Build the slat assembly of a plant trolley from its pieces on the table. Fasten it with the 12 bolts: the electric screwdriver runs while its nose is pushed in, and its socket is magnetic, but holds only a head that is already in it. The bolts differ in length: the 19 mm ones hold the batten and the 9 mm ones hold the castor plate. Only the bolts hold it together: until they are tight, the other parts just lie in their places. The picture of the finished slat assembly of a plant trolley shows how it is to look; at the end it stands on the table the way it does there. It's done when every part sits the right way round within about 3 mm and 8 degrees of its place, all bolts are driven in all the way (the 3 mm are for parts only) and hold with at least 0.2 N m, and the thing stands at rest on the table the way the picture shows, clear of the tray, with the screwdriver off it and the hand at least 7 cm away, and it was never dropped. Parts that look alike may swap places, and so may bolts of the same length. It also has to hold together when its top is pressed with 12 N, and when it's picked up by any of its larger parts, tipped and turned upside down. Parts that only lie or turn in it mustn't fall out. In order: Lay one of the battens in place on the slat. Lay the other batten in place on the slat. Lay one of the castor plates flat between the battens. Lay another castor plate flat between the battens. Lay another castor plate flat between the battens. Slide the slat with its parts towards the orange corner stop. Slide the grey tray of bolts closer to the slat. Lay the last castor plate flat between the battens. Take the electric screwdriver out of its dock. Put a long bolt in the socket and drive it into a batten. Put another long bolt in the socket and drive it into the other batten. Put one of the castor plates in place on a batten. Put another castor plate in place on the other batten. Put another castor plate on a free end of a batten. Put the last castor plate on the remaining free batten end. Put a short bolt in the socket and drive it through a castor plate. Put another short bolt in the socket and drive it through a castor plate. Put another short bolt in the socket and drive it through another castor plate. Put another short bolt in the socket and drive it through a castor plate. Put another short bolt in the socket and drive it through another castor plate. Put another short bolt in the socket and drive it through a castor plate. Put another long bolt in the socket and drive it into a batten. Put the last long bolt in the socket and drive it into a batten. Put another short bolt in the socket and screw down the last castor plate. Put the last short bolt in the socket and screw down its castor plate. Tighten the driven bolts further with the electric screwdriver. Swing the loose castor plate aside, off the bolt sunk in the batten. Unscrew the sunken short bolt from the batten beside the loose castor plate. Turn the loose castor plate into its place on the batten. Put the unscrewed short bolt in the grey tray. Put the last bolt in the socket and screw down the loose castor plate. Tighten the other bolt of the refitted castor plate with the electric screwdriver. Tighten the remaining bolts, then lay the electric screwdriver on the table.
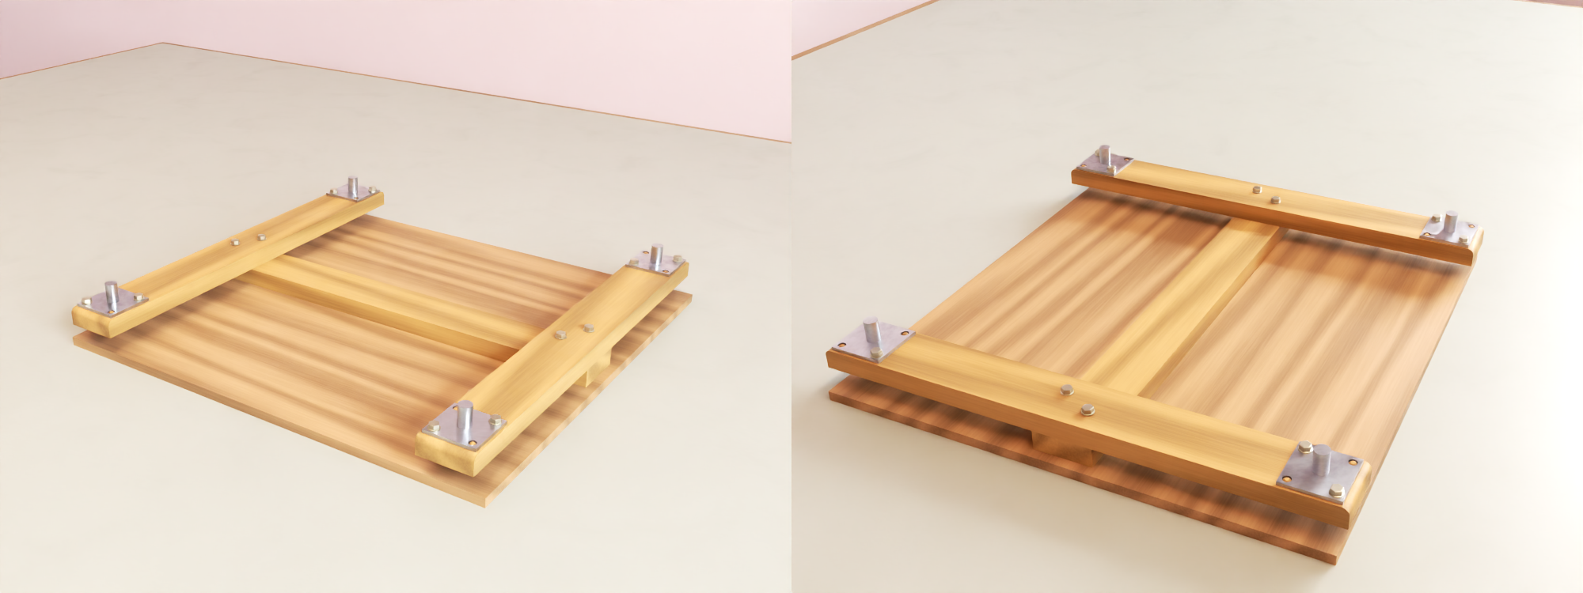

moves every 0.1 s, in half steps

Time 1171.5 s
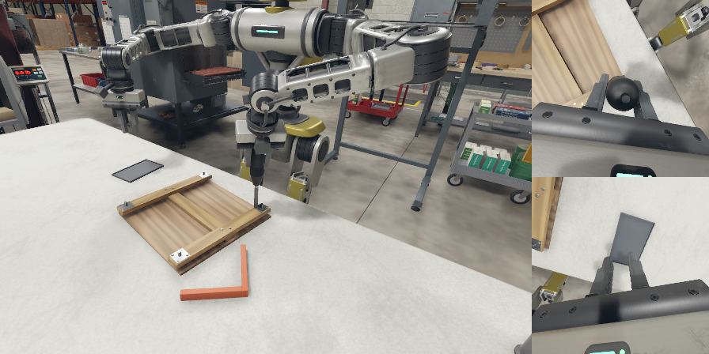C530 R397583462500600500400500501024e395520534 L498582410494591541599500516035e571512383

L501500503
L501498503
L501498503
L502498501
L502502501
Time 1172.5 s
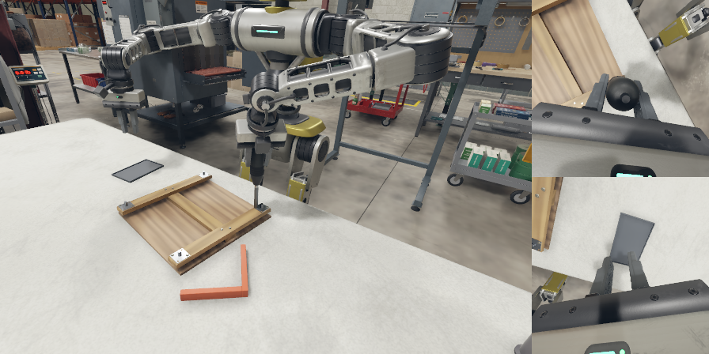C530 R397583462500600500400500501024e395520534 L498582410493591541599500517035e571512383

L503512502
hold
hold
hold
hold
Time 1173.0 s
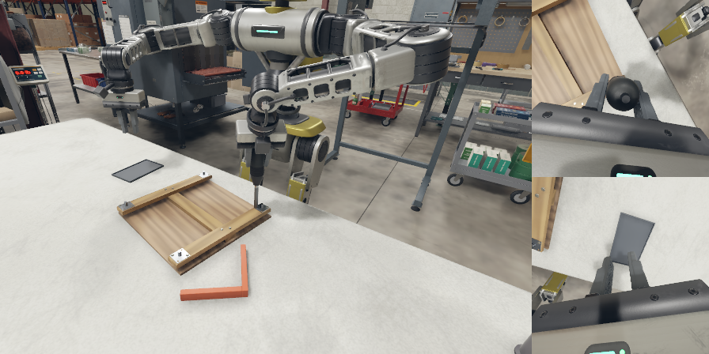C530 R397583462500600500400500501024e395520534 L498582410493591541599500516035e571512383

hold
hold
hold
hold
hold
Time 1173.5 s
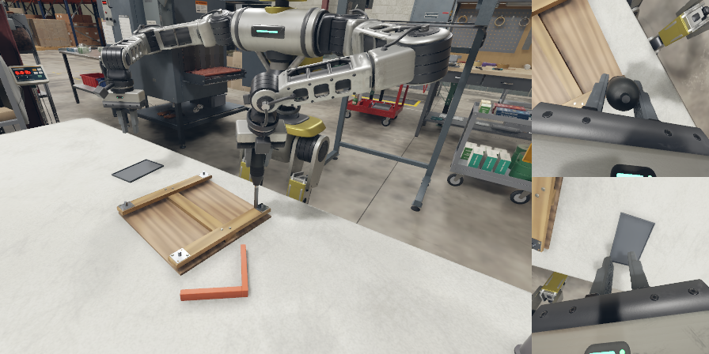C530 R397583462500600500400500501024e395520534 L498582410493591541599500516035e571512383

hold
hold
hold
hold
hold
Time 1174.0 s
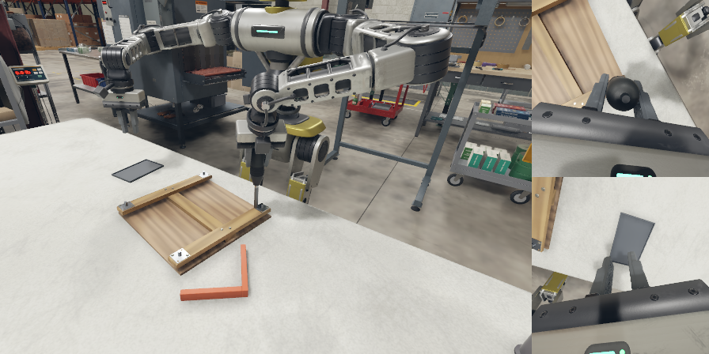C530 R397583462500600500400500501024e395520534 L498582410493591541599500516035e571512383

hold
hold
hold
hold
hold
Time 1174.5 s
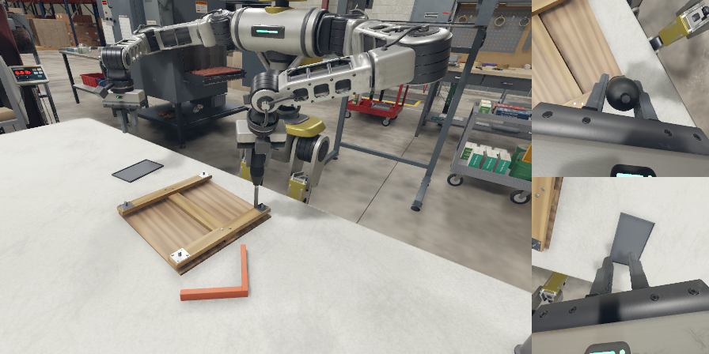C530 R397583462500600500400500501024e395520534 L498582410493591541599500516035e571512383

hold
hold
hold
hold
hold
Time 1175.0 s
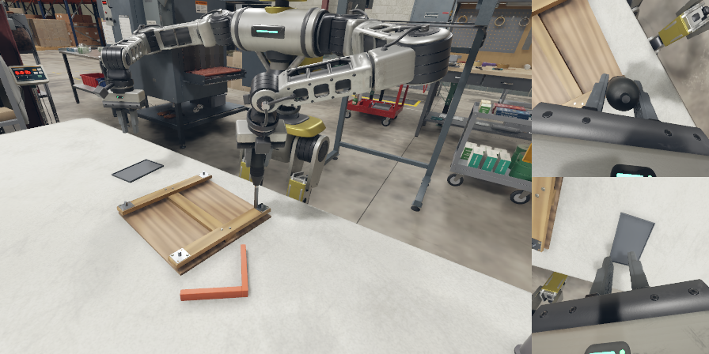C530 R397583462500600500400500501024e395520534 L498582410493591541599500516035e571512383

hold
hold
hold
hold
hold
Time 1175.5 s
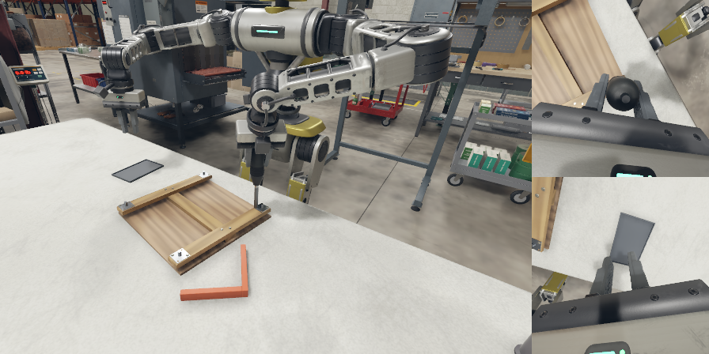C530 R397583462500600500400500501024e395520534 L498582410493591541599500516035e571512383

hold
hold
hold
hold
hold
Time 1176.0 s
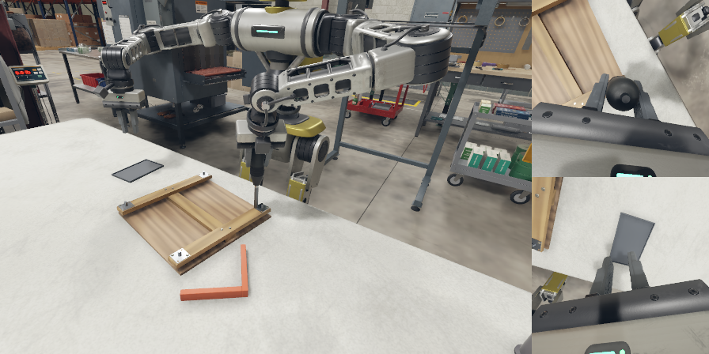C530 R397583462500600500400500501024e395520534 L498582410493591541599500516035e571512383

hold
hold
hold
hold
hold
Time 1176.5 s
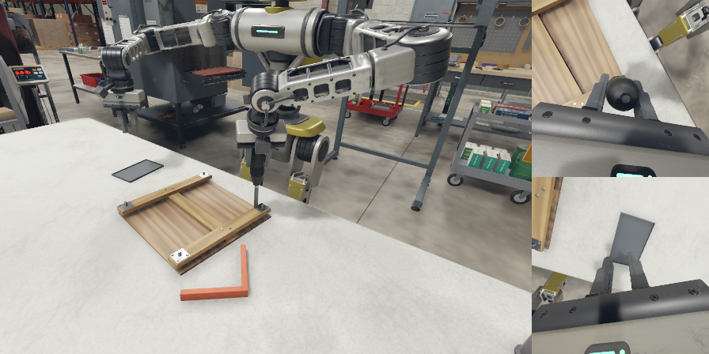C530 R397583462500600500400500501024e395520534 L498582410493591541599500516035e571512383

hold
hold
hold
hold
hold
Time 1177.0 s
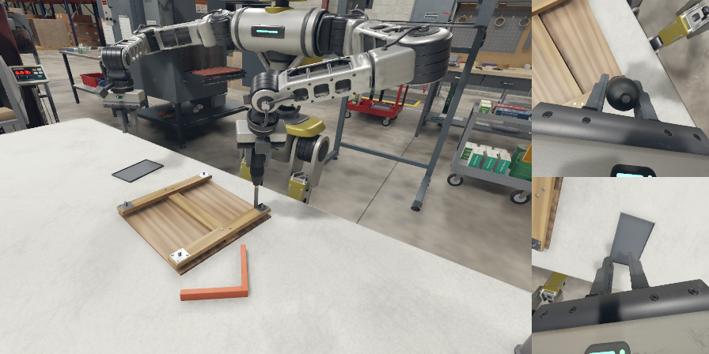C530 R397583462500600500400500501024e395520534 L498582410493591541599500516035e571512383

hold
hold
hold
hold
hold
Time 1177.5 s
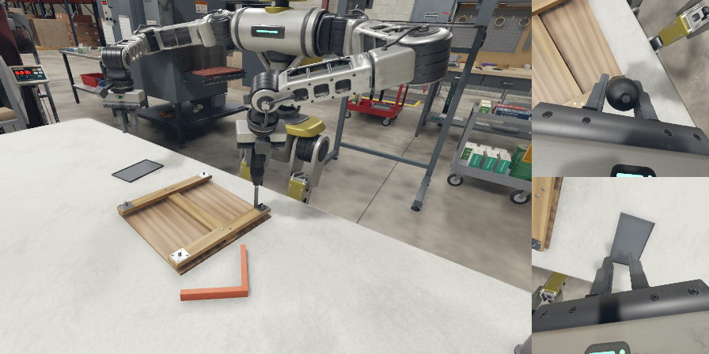C530 R397583462500600500400500501024e395520534 L498582410493591541599500516035e571512383

hold
hold
hold
hold
hold
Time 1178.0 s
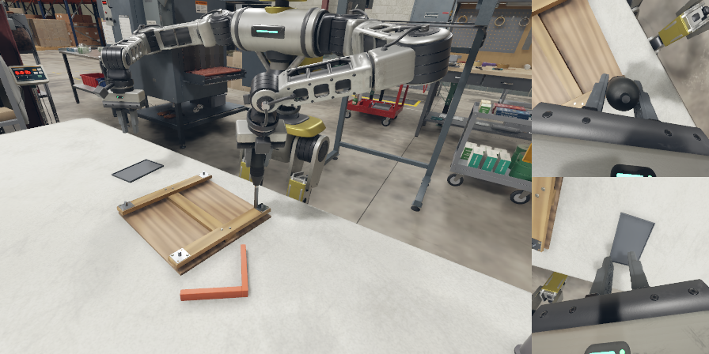C530 R397583462500600500400500501024e395520534 L498582410493591541599500516035e571512383

hold
hold
hold
hold
hold
